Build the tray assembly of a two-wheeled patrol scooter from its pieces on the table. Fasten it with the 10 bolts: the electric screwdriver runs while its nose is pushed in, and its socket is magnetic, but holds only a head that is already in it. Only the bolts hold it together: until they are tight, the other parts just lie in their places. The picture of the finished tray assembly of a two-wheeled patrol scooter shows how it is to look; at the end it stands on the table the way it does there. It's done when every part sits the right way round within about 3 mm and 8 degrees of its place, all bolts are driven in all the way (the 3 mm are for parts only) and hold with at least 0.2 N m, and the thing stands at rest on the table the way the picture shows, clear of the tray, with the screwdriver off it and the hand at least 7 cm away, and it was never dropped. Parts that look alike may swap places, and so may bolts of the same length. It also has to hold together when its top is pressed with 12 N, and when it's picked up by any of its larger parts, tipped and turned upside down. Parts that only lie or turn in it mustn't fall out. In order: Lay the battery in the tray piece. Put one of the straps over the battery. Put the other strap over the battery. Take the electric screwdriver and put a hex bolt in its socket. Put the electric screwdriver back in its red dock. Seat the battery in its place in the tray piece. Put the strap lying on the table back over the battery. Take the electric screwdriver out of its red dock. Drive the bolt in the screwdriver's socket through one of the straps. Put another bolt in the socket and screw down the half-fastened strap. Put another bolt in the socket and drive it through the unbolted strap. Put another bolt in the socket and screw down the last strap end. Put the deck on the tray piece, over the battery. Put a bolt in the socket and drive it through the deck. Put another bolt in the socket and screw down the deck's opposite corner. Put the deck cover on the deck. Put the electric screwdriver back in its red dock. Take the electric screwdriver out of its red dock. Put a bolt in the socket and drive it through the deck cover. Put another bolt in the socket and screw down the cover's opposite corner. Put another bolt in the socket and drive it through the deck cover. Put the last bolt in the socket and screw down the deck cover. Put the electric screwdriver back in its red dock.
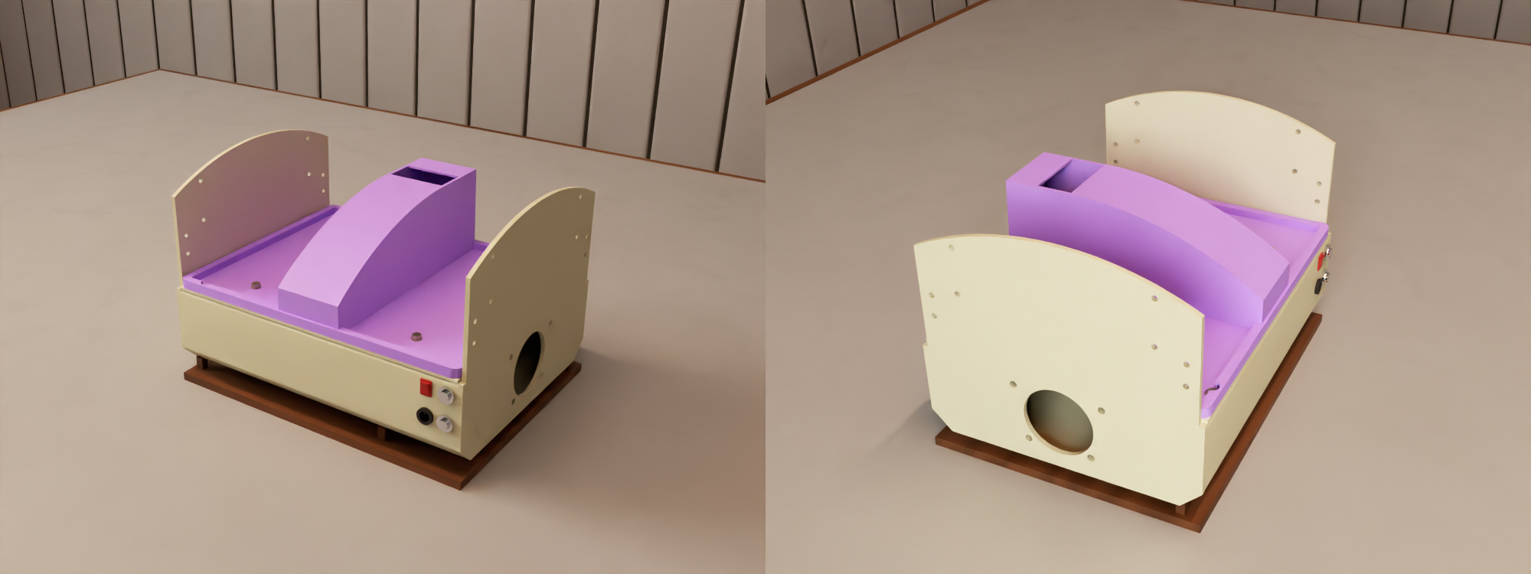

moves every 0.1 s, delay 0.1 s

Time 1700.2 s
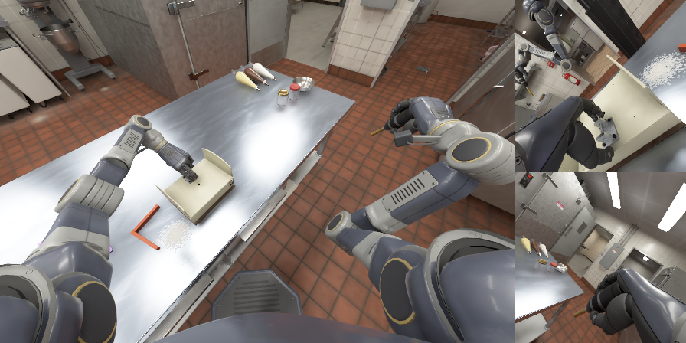C554 R597579347510580560513440579027t514526624i523568625m506569625r490543556l478542551e564624285 L429647351524597507422516560061t515489624i523413625m507413625r490459561l478460555e407591292

Li500503500r500500502l501500504
Li500503500m500503500r500500502l501501504
Lt500500501r500500502
Lr500500502
Lt500499500r500500502
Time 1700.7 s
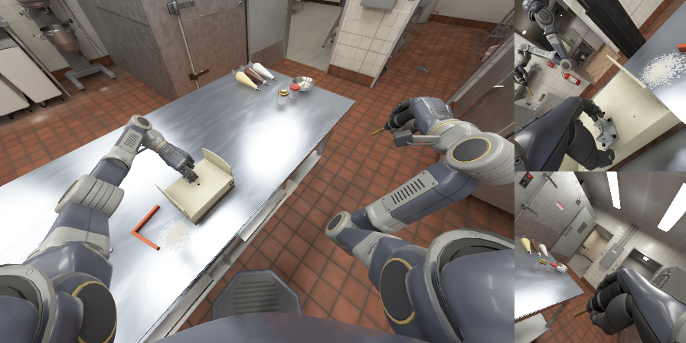C554 R597579347510580560513439578027t514526624i523568625m506569625r490543556l478542551e564624285 L429647351524597507422516560059t515490625i523416625m507417625r490459564l479461559e407591292

Lr500500502
hold
hold
hold
Rt503530489
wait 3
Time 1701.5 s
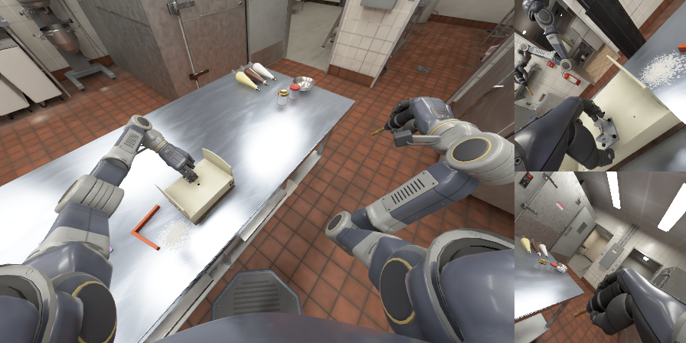C554 R597579347510580560513439578027t514526624i523568625m506569625r490543556l478542551e564624285 L429647351524597507422516560058t515489624i523416625m507417625r490459566l479461559e407591292

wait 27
Ri499486496
Rm500484493
hold
hold
hold
hold
hold
hold
hold
hold
hold
hold
hold
hold
hold
hold
hold
L500496498
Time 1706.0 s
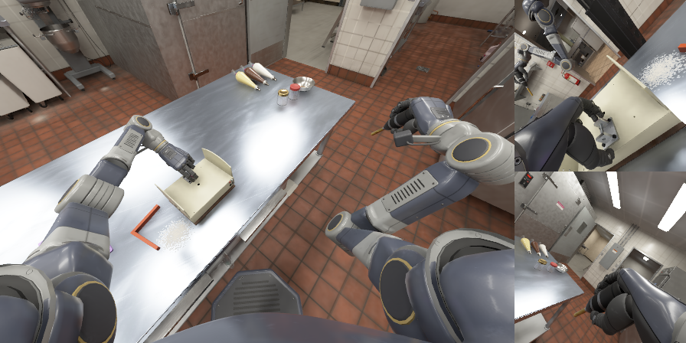C554 R597579347510580560513439578027t514526624i523568625m506569625r490543556l478542551e564624285 L429647351524597507422516560058t515489624i523416625m507417625r490459566l479461559e407591292

L500491498
L500482499
L499473499
L498469499500495501500e489491496
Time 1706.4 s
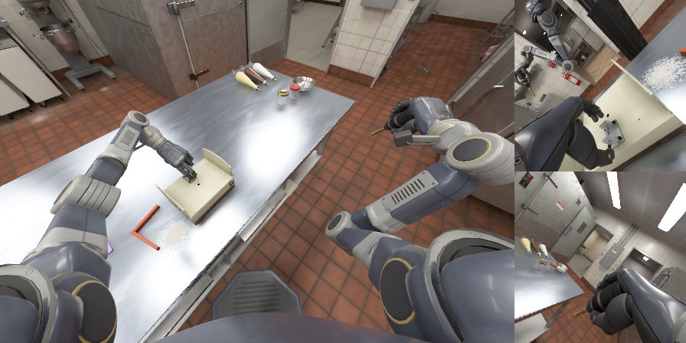C554 R597579347510580560513439578027t514526624i523568625m506569625r490543556l478542551e564624285 L429640351524597507422515560058t515489624i523416625m507417625r490459566l479461559e405590292

L498469499499485502500
L497475499499475502500
Rt504530489 L496486500498468502500
L495493501498465502500e483516470
